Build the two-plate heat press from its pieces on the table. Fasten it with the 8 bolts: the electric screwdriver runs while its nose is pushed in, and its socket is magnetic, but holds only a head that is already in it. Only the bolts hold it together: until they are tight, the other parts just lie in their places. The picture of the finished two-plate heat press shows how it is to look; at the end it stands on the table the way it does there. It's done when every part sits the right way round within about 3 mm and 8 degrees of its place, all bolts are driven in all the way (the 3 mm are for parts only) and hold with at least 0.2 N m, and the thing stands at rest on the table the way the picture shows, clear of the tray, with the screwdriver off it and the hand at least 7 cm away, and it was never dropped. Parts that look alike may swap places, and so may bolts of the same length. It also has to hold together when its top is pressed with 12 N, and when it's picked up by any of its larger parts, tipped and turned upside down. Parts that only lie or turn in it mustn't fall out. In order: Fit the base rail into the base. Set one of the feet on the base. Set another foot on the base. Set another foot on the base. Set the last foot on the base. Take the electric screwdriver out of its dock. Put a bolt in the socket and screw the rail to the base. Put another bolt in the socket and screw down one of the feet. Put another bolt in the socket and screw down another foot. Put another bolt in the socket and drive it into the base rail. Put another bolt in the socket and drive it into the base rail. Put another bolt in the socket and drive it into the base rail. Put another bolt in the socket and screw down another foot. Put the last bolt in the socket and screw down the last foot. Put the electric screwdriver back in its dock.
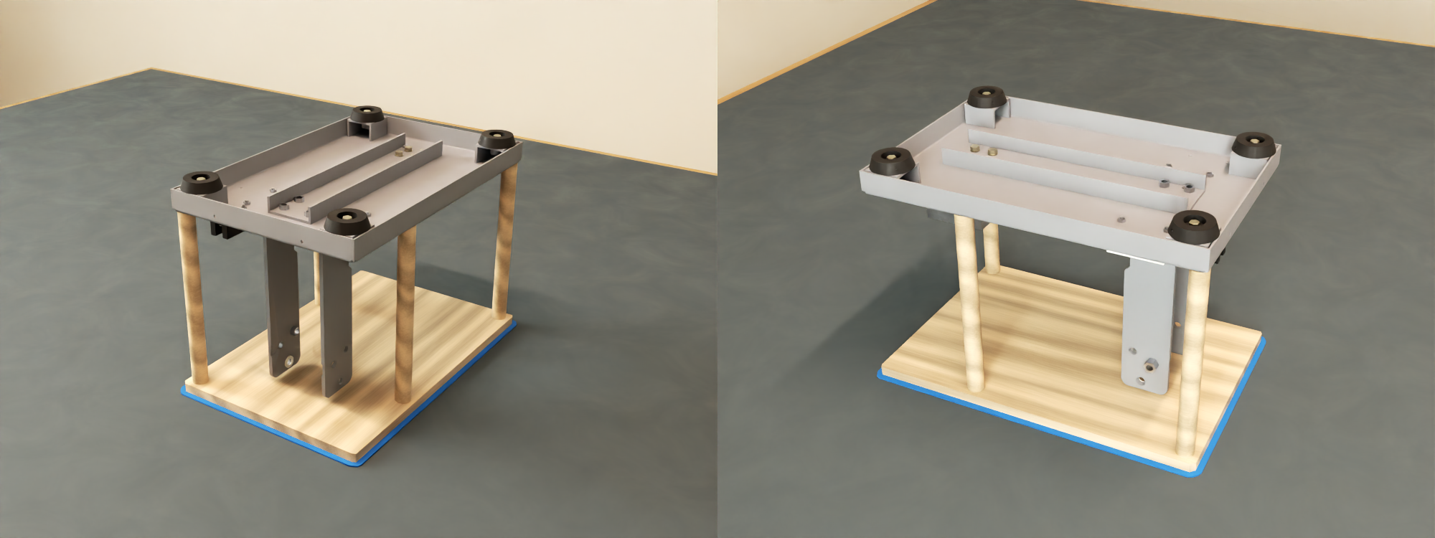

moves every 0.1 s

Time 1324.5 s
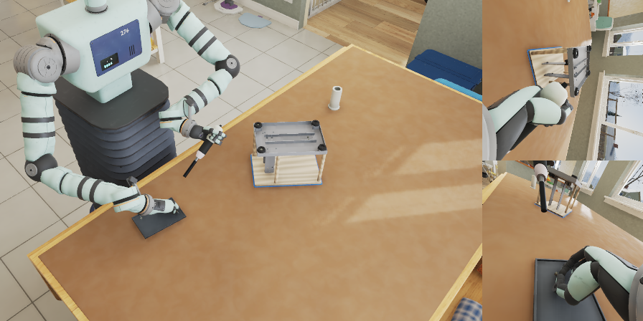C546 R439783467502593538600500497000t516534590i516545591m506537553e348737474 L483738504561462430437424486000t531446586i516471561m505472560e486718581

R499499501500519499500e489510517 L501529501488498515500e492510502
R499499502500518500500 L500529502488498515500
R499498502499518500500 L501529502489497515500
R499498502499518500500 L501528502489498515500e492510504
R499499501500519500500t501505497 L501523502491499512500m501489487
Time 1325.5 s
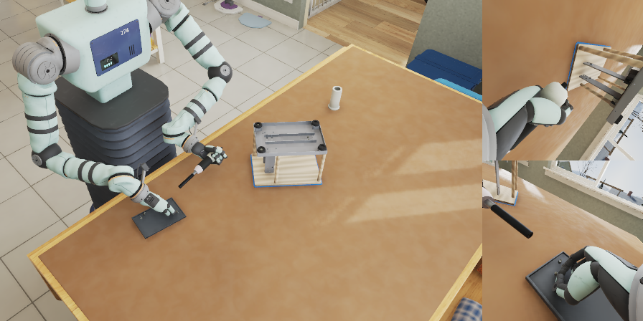C546 R440783468524593529577500436000t516534590i517544591m506537553e342747496 L484758505576467444464407506000t531446586i516471561m505472560e479727584

Rt500501499i500499499
Rt500499500i500501500 L499498501500500501500
Rt500498500i500502500
Rt500497500 Lm500489486
Rt500496500i500503500 L500498500
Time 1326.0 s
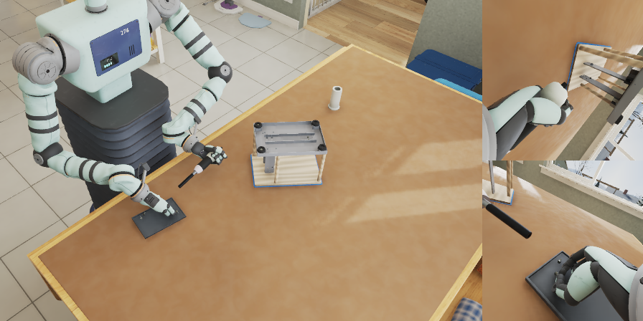C546 R440783467525593528576499435000t516533589i516545590m506537553e342747498 L484758505576467444464407506000t531446586i516471561m505472560e479727584

Rt500495501i500504501
Ri500505501
Rt499496501i499504501
Ri499504501
hold
Li502491480
hold
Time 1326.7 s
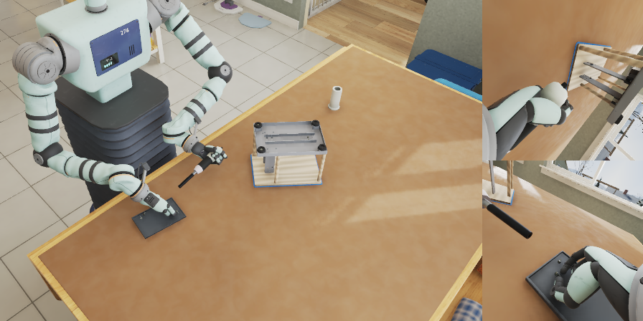C546 R440783468525593528576499435003t516528589i516550591m506537553e342747498 L484758505576467444464407506000t531446586i517471561m504472560e479727584

Rt500499501i500501501
hold
R499498501i500500501
R499496502
R499495502 Lm500488487
R499495501t500501500m500499503
R499496501t499501500m500499506
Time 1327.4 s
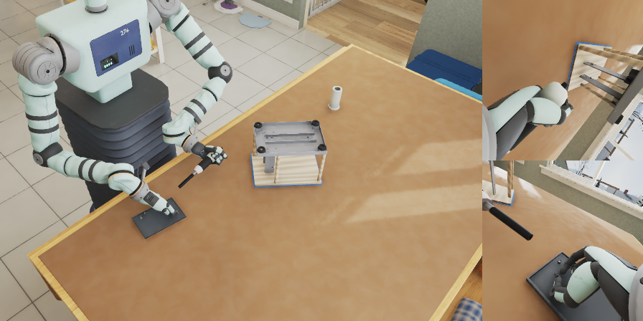C546 R439782468525593528576500435004t516528590i516551592m506537553e342747498 L484758504576467444464407506000t531446586i517471561m504472560e479727584

Ri499500500m500499507
Rt499500500
Rm500500504
Li501491480
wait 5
Lm501488487
hold
hold
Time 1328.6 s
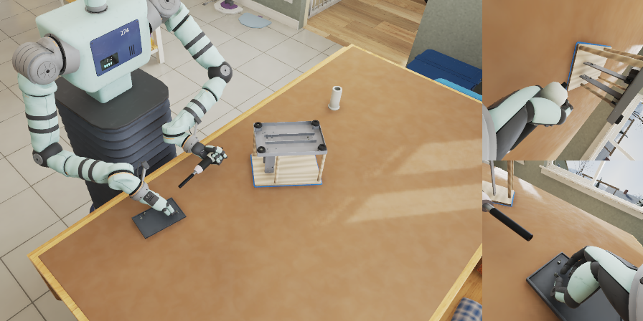C546 R439782468525593528576499435002t515528590i515551592m506536562e342747498 L484758504576467444464407506000t531446586i516471561m505472560e479727584

hold
hold
hold
hold
hold
hold
Lm500488487
hold
hold
hold
hold
hold
hold
hold
hold
hold
Lm499488487
Li502491480
hold
hold
hold
hold
Lm501488487
hold
hold
hold
hold
Li501491480
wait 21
Lm500488488
hold
hold
hold
hold
hold
Lm500489487
hold
hold
hold
hold
hold
hold
hold
hold
hold
hold
hold
hold
hold
hold
hold
Li502491480m500489486
hold
hold
hold
hold
hold
hold
hold
hold
hold
Li501491480
hold
hold
hold
Lm500489487
hold
hold
hold
hold
hold
hold
hold
hold
hold
hold
hold
hold
hold
L498498499m501488487
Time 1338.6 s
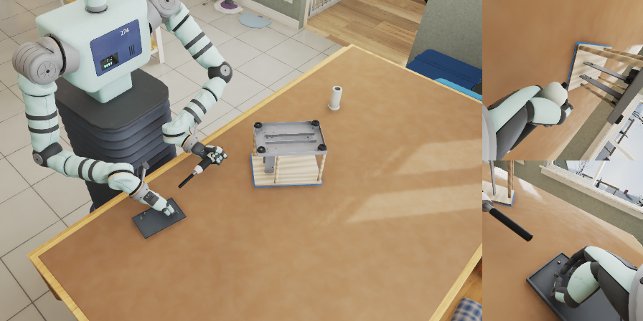C546 R439782468525593528576499435002t515528590i515551592m506536562e342747498 L484758504576467444464407506000t531446586i516471561m504472560e479727584

L496500496
L494502491
L491504486e489502485
L490505485
L492503488
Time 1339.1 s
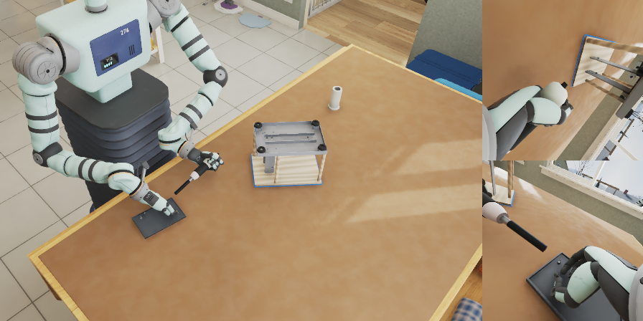C546 R439782468525593528576499435002t515528590i515551592m506536562e342747498 L481761499576467444464407506000t531446586i516471561m505472560e474728578

L494501493
L497499498
Lm500488487
L500498501
hold
Li502491480
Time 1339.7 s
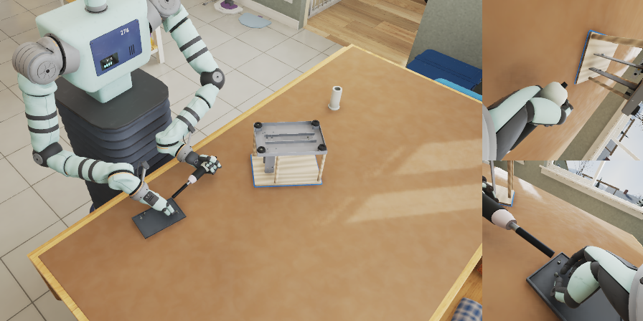C546 R439782468525593528576500435002t515528590i515551592m506536562e342747498 L480762496576467444464407506000t531446586i517471561m505472560e472729577

hold
hold
hold
hold
hold
hold
Lm499488487
hold
Li501491480
hold
hold
hold
Lm501488487
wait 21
Lm500488488
hold
hold
hold
Li502491480
Lm500489487
hold
hold
hold
hold
hold
hold
hold
hold
hold
hold
hold
Li501491480
hold
hold
hold
hold
hold
hold
Lm500489486
hold
hold
hold
hold
hold
hold
hold
hold
hold
hold
hold
hold
Lm500489487
hold
hold
hold
hold
hold
hold
Li502491480
hold
Lm501488487
hold
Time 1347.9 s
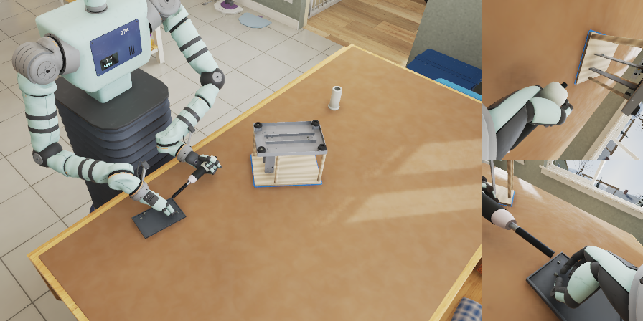C546 R439782468525593528576499435002t515528590i515551592m506536562e342747498 L480762496576467444464407506000t531446586i517471561m505472560e472729577

hold
hold
hold
hold
hold
hold
Li501491480
Lm500488487
hold
hold
hold
hold
hold
hold
Lm499488487
hold
hold
hold
hold
hold
Lm501488487
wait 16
R500499501
R501501502
R501503502499501500500
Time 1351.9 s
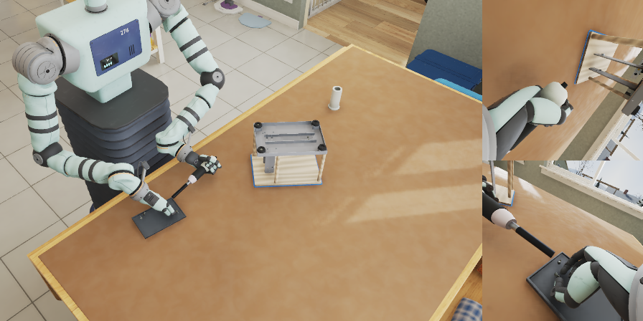C546 R440782468525593528576500435002t515528590i515551592m506536562e342747498 L480762496576467444464407506000t531446586i516471561m505472560e472729577

R501504502
R501503502
hold
Ri500501501
Rt499499502
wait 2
Ri499502501
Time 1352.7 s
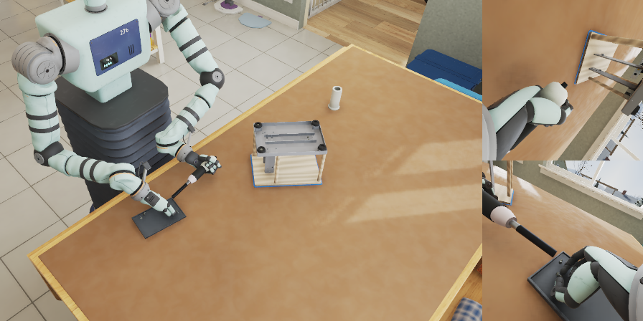C546 R440783468525593527575499434002t515529590i515550591m506536562e343747499 L480762496576467444464407506000t531446586i516471561m505472560e472729577

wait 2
Rt500499501i500500501 Lm500488488
Rt500502500i500497499
Rt501504499i501495498m500500498
Rt500505498i501495497m500500497
Rt500505499
Ri501497500m500500497 Li502491480m500489487
Ri500498500m500500497
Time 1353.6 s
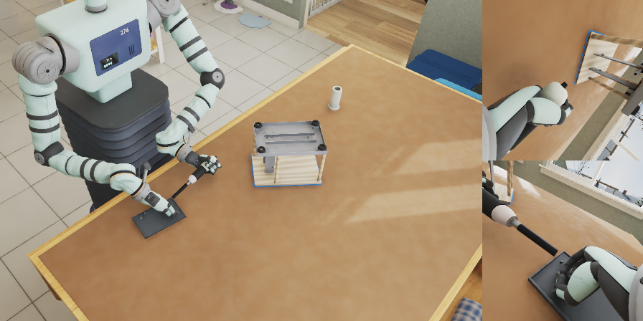C546 R440783468525593527575499434000t516533588i516545589m506536558e343747499 L480762496576467444464407506000t531446586i517471561m505472560e472729577

hold
Rt500503500i500497500m500500497
hold
Rm500500497
Rt500504499i501496499m500501498
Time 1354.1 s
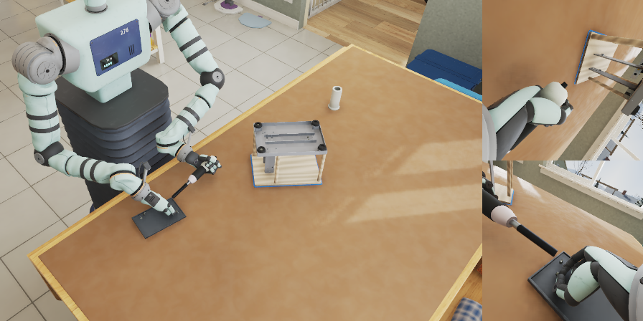C546 R440783468525593527575499434000t516533589i516545590m506536555e343747499 L480762496576467444464407506000t531446586i517471561m505472560e472729577

hold
R499500501
R499496501m500501499
R500492501502500501500i500496498
R500490500506500501500t500505498i500495498
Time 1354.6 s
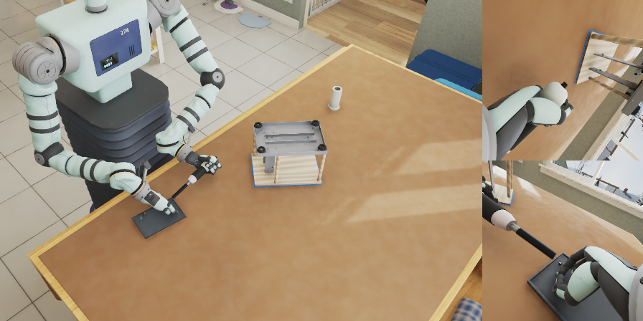C546 R440781468524592530575501434000t515533589i516545591m506538553e343747499 L480762496576467444464407506000t531446586i517471561m505472560e472729577

R500490500510500501500
R500491501512500502500 Li501491480
R500493501513500503500e509498491
R500494501513500503500
R500493501513500503500
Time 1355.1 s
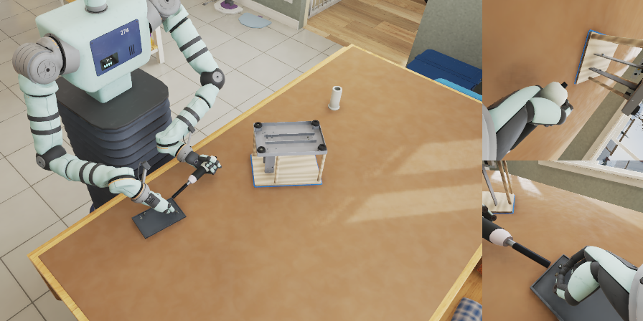C546 R440778469521584550575520436000t515533590i516544591m506538552e347746494 L480762496576467444464407506000t531446586i516471561m505472560e472729577

R500493501514500503500
R500494501514501503500 Lm500489486
R500494501513501503500
R500494501513500502500
R500493501513500502500
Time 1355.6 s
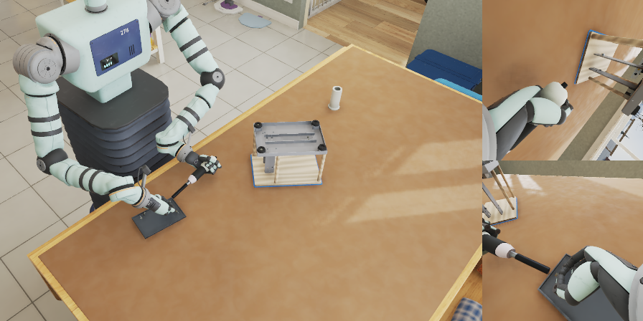C546 R440775470517569570573539443000t515534590i516544591m506538552e350744487 L480762496576467444464407506000t531446586i516471561m504472560e472729577

R501494502511500502500
R503496505507500502500
R503497506
hold
R500498502
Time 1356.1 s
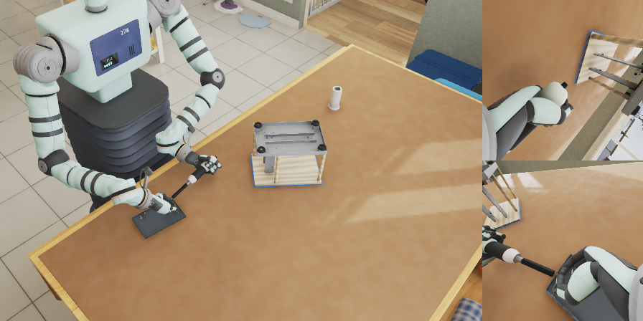C546 R441774471516563576571546447000t515534590i516544591m506538552e352743485 L480762496576467444464407506000t531446586i516471561m504472560e472729577

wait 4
Lm500489487
hold
R501498502
R502498503500500499500
R502498503
R501498503
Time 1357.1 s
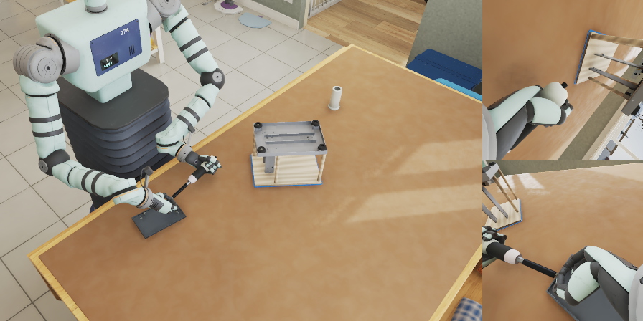C546 R442773472516563576572545447000t515534590i516544591m506538552e353743485 L480762496576467444464407506000t531446586i516471561m504472560e472729577

R500499503
R500499503
R500500503
hold
R500499502498499502500
